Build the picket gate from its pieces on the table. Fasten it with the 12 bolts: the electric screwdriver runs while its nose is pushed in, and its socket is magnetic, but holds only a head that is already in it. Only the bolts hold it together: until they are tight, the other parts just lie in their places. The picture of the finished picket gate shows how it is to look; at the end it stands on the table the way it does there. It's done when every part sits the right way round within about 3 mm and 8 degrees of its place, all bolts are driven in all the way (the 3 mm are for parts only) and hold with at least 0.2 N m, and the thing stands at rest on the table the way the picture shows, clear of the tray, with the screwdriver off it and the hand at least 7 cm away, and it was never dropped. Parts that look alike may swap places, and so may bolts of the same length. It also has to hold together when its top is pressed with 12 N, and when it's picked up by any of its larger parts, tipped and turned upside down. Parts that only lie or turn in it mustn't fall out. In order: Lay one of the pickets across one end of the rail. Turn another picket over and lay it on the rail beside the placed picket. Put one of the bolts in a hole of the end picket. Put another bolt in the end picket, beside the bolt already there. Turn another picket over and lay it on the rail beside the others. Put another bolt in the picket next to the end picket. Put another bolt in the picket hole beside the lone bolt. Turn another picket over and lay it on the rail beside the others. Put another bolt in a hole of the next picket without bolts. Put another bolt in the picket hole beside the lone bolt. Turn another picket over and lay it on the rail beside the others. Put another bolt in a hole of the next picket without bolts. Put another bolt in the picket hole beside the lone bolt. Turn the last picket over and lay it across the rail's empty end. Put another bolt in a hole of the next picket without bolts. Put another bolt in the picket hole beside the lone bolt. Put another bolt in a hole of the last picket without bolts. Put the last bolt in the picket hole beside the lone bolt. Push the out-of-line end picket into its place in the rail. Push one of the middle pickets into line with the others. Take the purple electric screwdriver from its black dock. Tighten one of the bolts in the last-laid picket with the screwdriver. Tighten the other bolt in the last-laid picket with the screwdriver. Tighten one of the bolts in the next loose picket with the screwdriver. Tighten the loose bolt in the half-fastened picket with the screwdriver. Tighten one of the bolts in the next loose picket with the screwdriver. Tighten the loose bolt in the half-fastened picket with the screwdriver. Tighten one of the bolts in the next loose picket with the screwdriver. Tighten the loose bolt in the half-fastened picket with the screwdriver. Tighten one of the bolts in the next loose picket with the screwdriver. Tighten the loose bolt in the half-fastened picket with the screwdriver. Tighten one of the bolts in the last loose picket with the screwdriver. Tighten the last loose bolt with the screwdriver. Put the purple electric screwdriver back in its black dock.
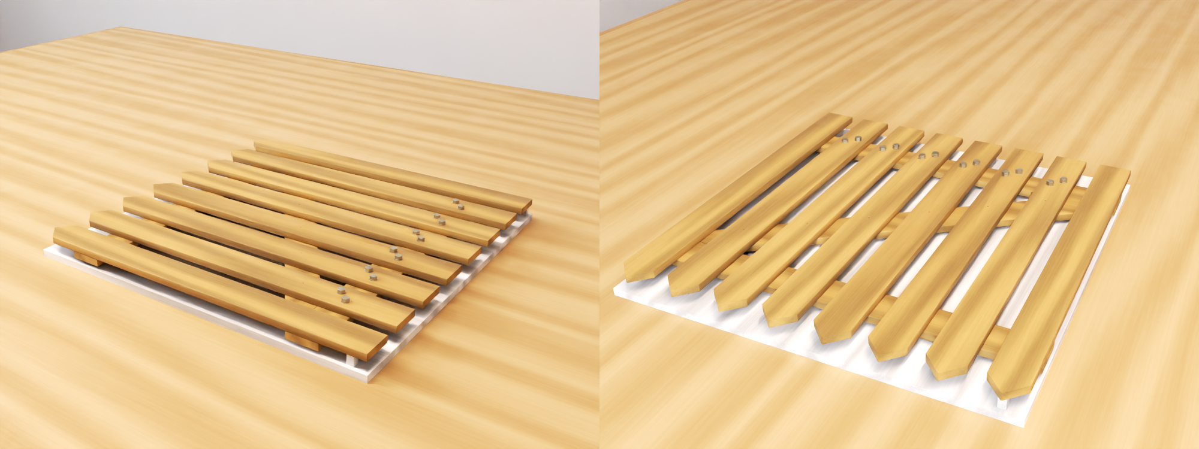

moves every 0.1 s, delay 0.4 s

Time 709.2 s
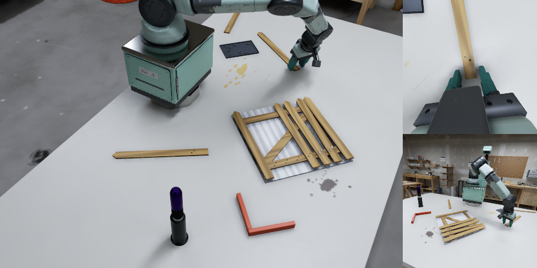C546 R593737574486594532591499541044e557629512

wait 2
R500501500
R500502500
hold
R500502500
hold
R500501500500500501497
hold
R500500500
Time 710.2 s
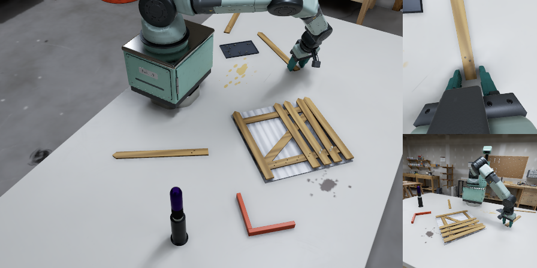C546 R593738574486594532591499541044e557629512

R500500500501500500497
hold
R500500500500500500497
hold
R500500500500500499497
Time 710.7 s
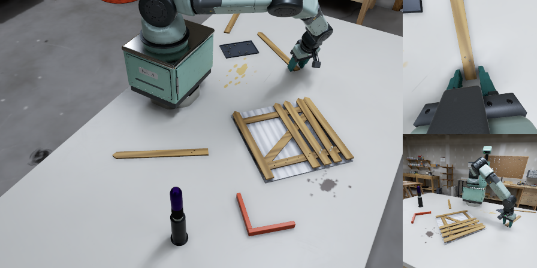C546 R593738574486594532591500541038e557630512

hold
R500500500500500500497
hold
R500500500500500500497
hold
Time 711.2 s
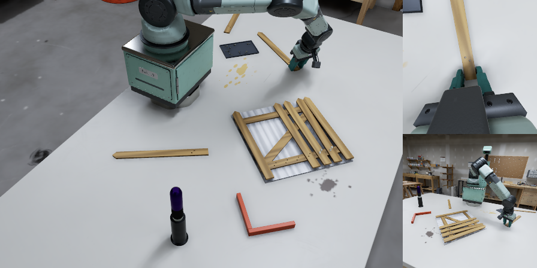C546 R593738574486594532591499541032e557630512

R500500500500500500497
R500501500
R500502500500500500497
hold
R500502500500500500497
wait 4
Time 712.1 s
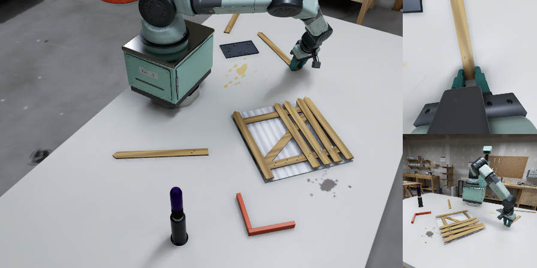C546 R593738574486594532591500541026e557630512

hold
Re501496506
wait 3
R500500500
R500497500
R500491500
R501482500
R502475499499500500500
R502471497498500499500
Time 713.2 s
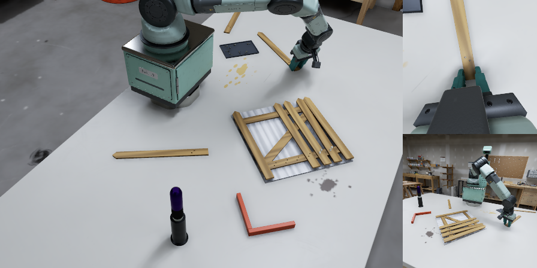C546 R593738574486594532591500541026e557629513

R503467495496501498500
R505464491493502497500
R507462488489502496500
R511459483485503494500
R512458480483503494500
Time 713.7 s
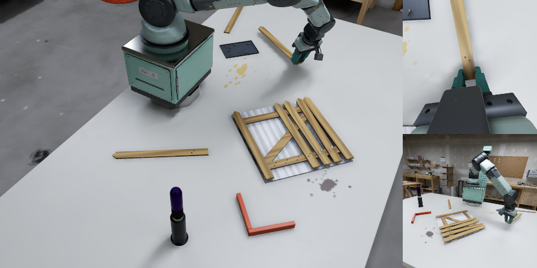C546 R594726573487594530591499541026e554617513

R513456477482503493500
R513457476481504493500
R513458476481504494500
R513457476481504494500
R512456475480504494500
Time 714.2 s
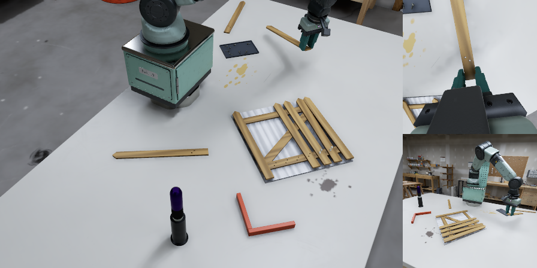C546 R599705565498600507593500536026e546596523

R512456474480504494500
R512457473480504494500
R512458472479504494500
R510461471478504495500
R509465470478504495500
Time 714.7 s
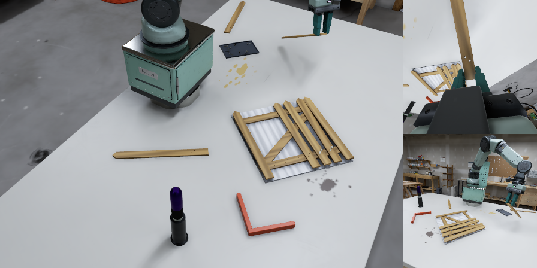C546 R605682552509596472596500529026e538585534

R509471470478504495500
R509480471477504496500
R508490471477504496500
R507498472476504496500
R506505474476503496500
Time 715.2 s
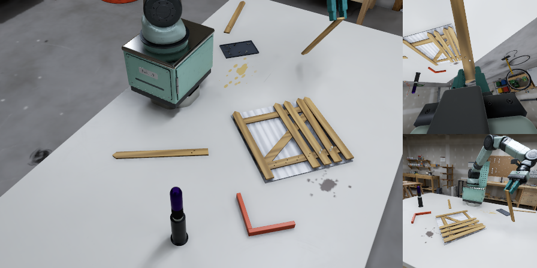C546 R611662536514577438597500522026e535583542

R505511480477502496500
R504516485476502497500
R503519493477502497500
R500519503481500497500
R498518515486500498500
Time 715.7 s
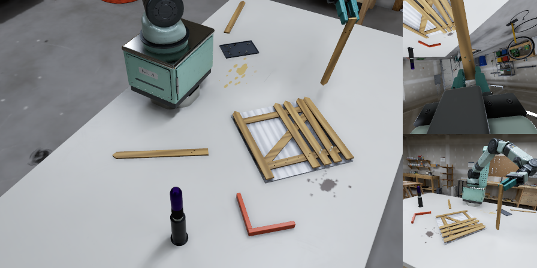C546 R614658523514547413599501516026e540591549

R497515527493500499500
R496515535499500500500e502519515
R494516539506500501500
R494518542512500502500
R494518542516500502500
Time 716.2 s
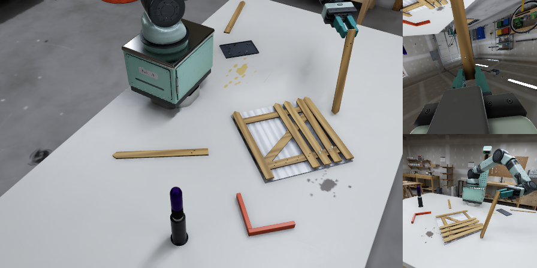C546 R615668523513511401599501513026e548611562

R495518543517500502500
R495518541518500503500
R495521539518500503500
R495524538519500502500
R495527538519500502500
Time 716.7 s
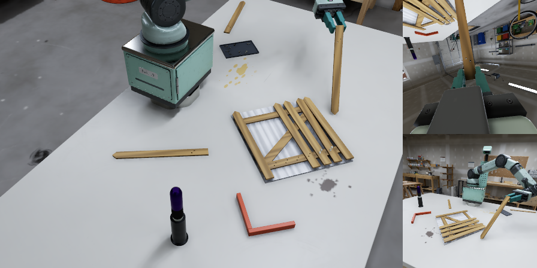C546 R612676545513527404599500513027e546615568

R495528536520500502500
R495530533520500503500
R496532530520500503500
R496534528520500503500
R497535526520500502500
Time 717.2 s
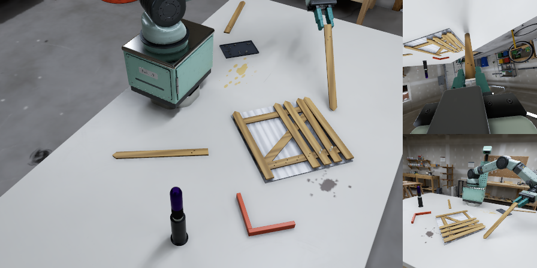C546 R609689565511557418599500514027e546617569

R497534522520500502500
R498534519521500503500
R498533516520500503500
R498532513520500503500
R498531511521500502500e511506471
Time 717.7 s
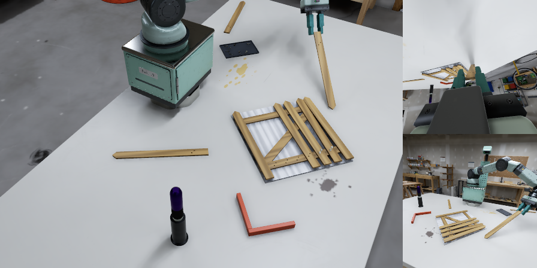C546 R607706581508582444599500514027e549620566

R498529509521500502500
R499529507519500503500
R500527505516500502500
R500525503513501501500
R500521502509500501500
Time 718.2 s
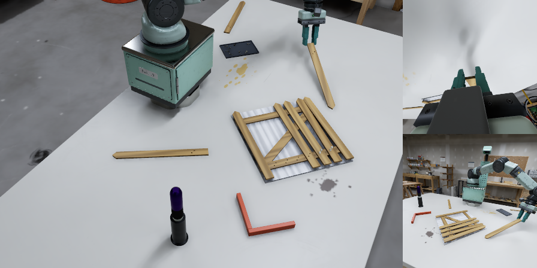C546 R606723588503597477599500513027e554623553

R500517501505500501500
R500511500
R500506500
R500502500
hold
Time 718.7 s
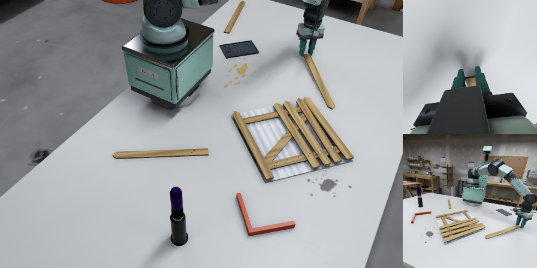C546 R606736591500600500599500513026e557630545

hold
hold
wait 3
R500501500
hold
R500502500
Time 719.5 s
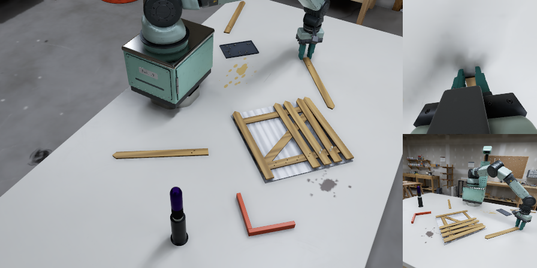C546 R606738591500600501599500513026e558631545

R500502500
R500502500
R500502500
R500502500
R500502500
R500502500
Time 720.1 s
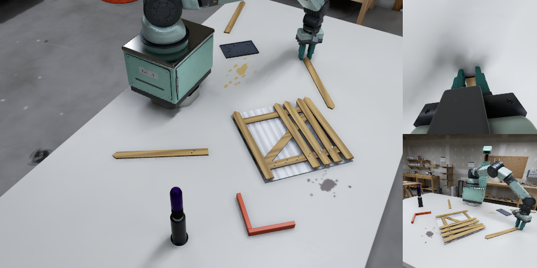C546 R606739591500600501599500513026e558632545

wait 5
Re498497507
hold
R500502500500500500514
hold
hold
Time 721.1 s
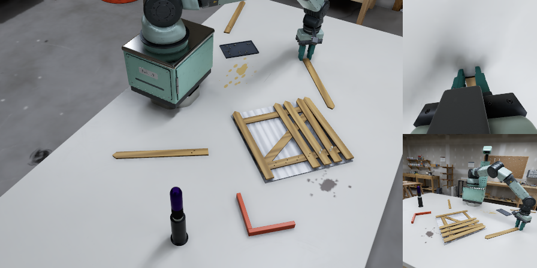C546 R606739591500600500599500513026e558633545

hold
hold
hold
hold
hold
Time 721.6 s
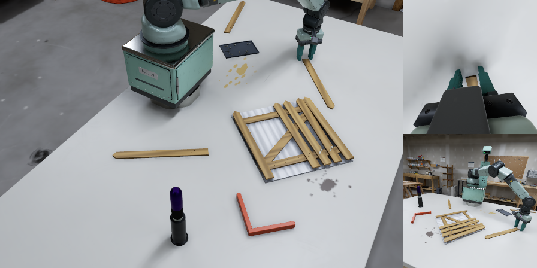C546 R606739591500600500599500513040e557631547

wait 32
R501502498
R501502493
R502501487
R502500480500499500500
R502499480
R501499487
R501499492
hold
hold
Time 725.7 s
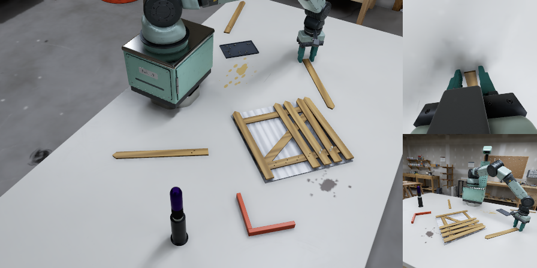C546 R607739586500600501599500513040e558630544

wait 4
R500500500
R500501500
R500502500
R500502500
R500502500
R500503500501500500497
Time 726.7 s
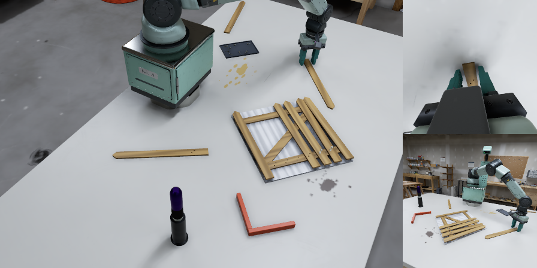C546 R607739582500600501599500514040e558629541

R500502500
hold
R500502500500500499497
hold
R501501500500500500497
hold
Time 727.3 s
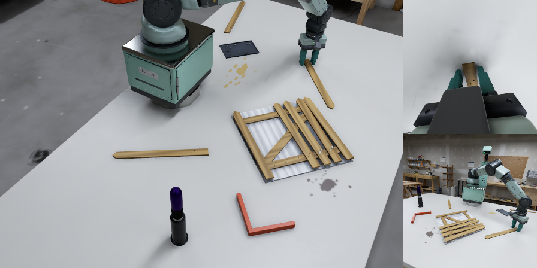C546 R607739582500600501599500514038e558630541

R501501500500500500497
hold
R500501500500500499497
hold
R500501500500500500497
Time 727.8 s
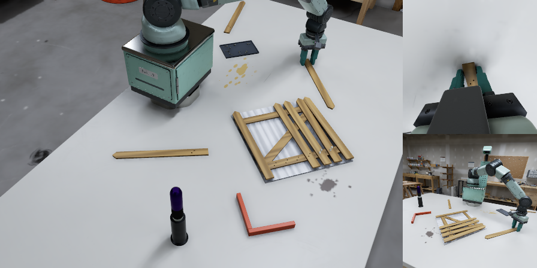C546 R607739582500600501599500513030e558630541

hold
R500502500
hold
hold
hold
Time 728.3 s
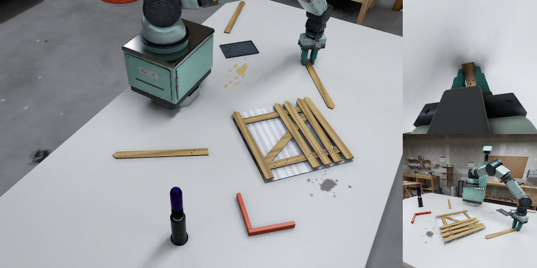C546 R607739582500600501599500513026e558629541

hold
hold
hold
Re498494510
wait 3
R500500500
R500497500
R500492499
R500485499
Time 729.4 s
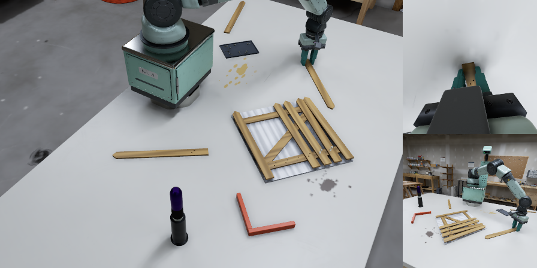C546 R607739582500600501599500513026e557628544

R500480498500501500500
R499478494500503500500
R497478486500508500500
R495480476500514500500
R493483467500520500500
R490487460500524501500
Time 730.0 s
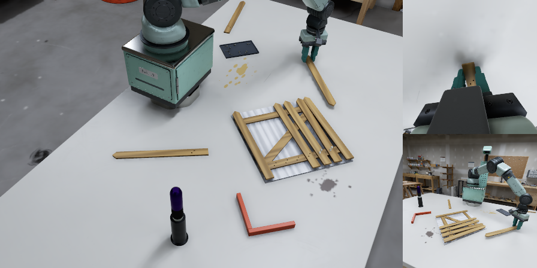C546 R607734582500600501599500513026e556624543

R490489456501527501500
R491490454500528501500
R492491455500528500500
R491492458500527500500
R491494456500528501500
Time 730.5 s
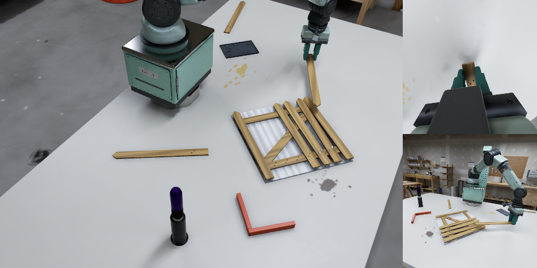C546 R603724566500600501598500480026e552608532

R490496456500528501500
R490498455500528501500
R490499456500527500500
R489499455499528500500
R489499456499527501500
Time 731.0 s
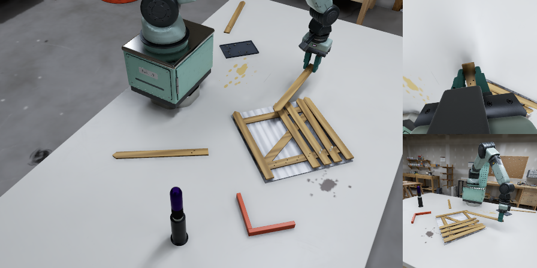C546 R599720542500600502575501434026e547599522

R489500454500528501500
R489500455500527500500
R489500456499527500500
R488500456499528500500
R488499457500528500500
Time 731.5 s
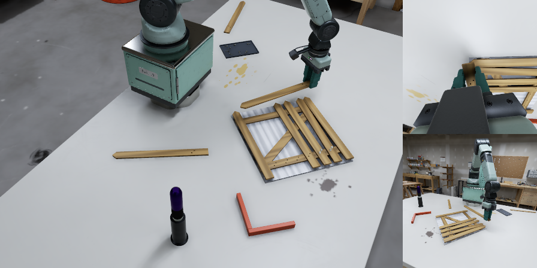C546 R593719519501600501533501406026e543595512

R488499458500527500500
R488500456500528501500
R490501457499527501500
R490502457499527500500
R490503457500527500500
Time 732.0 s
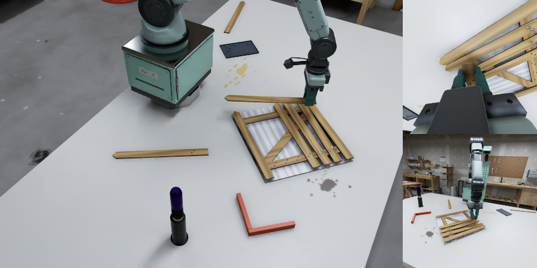C546 R588719498502600501488501401026e541594505

R489504454500528500500
R490504455499528500500
R491504457499527500500
R491504456499527500500
R493506461500525500500
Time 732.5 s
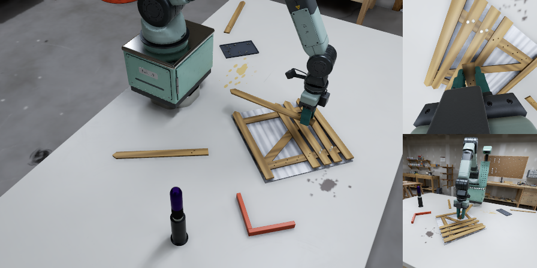C546 R582720472501600500437500422026e538596494

R492510468500521500500
R493513476499515500500
R496514486499508500500
R498514493500504500500
R499511497
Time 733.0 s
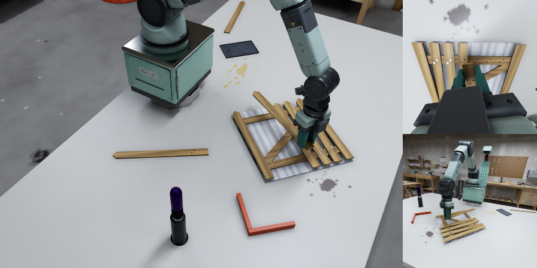C546 R577723450500600499408500461026e537603486

R500507500
R501502500
hold
hold
R500500500
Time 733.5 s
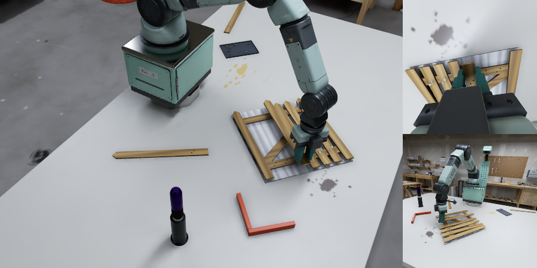C546 R575729445500600498404499472026e538608483

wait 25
R500502500
R500505500
R501509500
R501511500501500500500
R500510500
R500507499
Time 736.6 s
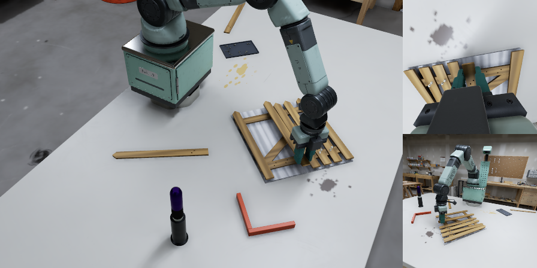C546 R575730445500600498404500471026e538609483

hold
R500501500
hold
hold
hold
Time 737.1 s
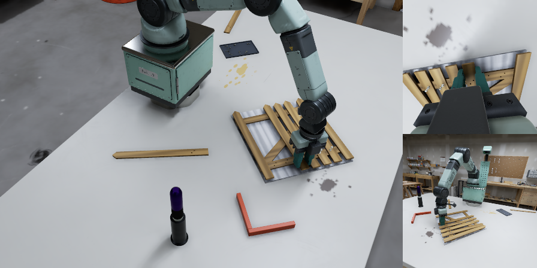C546 R576735444500600499404500471026e539613482

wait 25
R500501500
R500502500
R500502500
hold
R500502500
hold
hold
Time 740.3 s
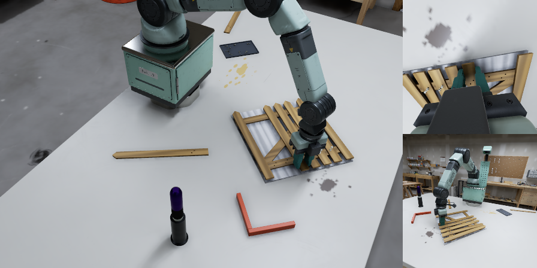C546 R576735444500600499404500471026e539613481

hold
hold
hold
hold
hold
R500502500499500500504
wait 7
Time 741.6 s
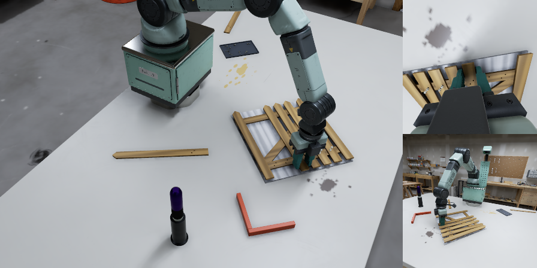C546 R576735444500600498404500471030e539613481

hold
hold
hold
hold
hold
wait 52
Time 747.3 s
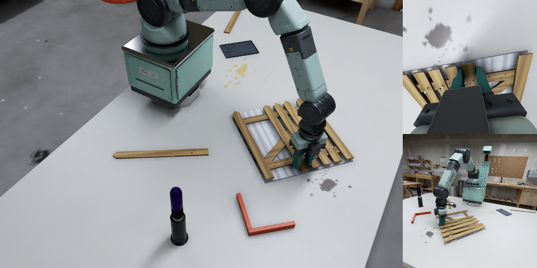C546 R576735444500600498404500471030e539613481

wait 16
R500500501
R500498501
R500494500
R500489499
R502487503
R504486509500501500497
R509487518500502501500
R513490527500503501497
R517493538500504501500
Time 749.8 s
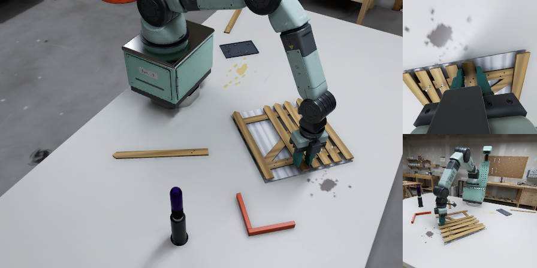C546 R576732444500600498404500471030e539610483

R519495546500505501497
R520495550500506501500
R519495552500506501497
R516496552500506501500
R513496553500505501497
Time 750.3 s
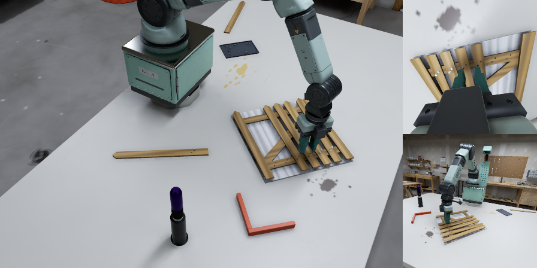C546 R582727458499600498403499476022e543605495

R510497553500505501500
R508497553500506501497
R505498552500506501500
R504499551501505501497
R501500552501505502500
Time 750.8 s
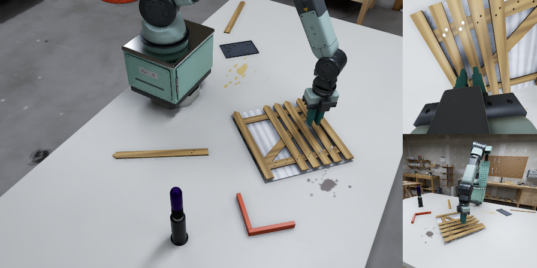C546 R590725486497600498401497486016e548602515

R498500552500506502500
R495500551500506501500
R493501552500506501500
R491501551500505501500
R490500552501505501500
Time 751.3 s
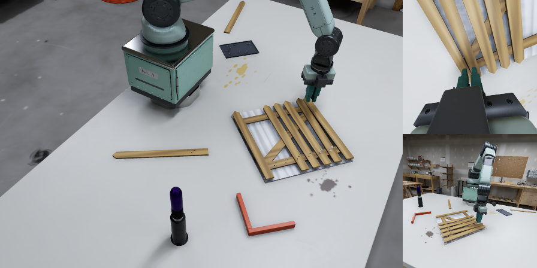C546 R592724513494600499400494497010e549601534

R487499552501506501500
R485499551500506501500
R482500551500506501500
R481500547500506501500
R479500545500506501500
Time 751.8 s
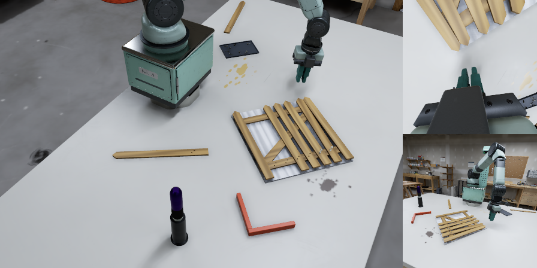C546 R588724538493600500400493506010e546599548

R476500547501506501500
R475500544501506501500
R473499543500506501500
R469500543500506502500
R466502540501507502500
